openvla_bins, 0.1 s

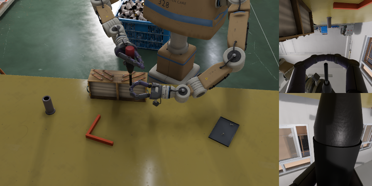R -23 -101 1050, 30 66 -69, 95 -22 20, 0, tips 0 24 142, 0 31 157. L -46 -20 1231, -99 -10 9, -14 69 -71, 0, tips 0 8 130, 0 -5 130. Base. Camera 1781, 1 -71 -70

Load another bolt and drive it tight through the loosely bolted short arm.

131 129 130 126 119 119 0 128 128 128 128 128 128 128 128 128 128 128 128 1 128 128 128 128 128 128 128 128 128
